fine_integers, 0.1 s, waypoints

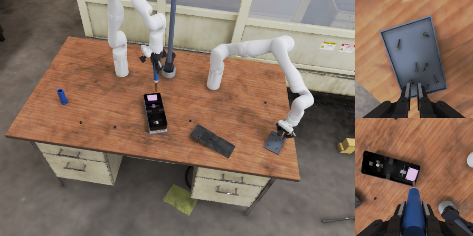R 285 -37 1049, -1 -1 -100, -82 -57 1, 30. L 448 768 800, 0 0 -100, -65 -76 1, 11. Camera 1488 197 2151, -62 -4 -79, -14 99 5
28472,-3733,104867,27797,-14488,-34,2968,44800,76838,80046,29444,-10806,-23,1119

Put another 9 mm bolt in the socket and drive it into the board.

28432,-3668,104916,27885,-14513,55,1986,44624,76755,80140,30961,-5323,-58,579
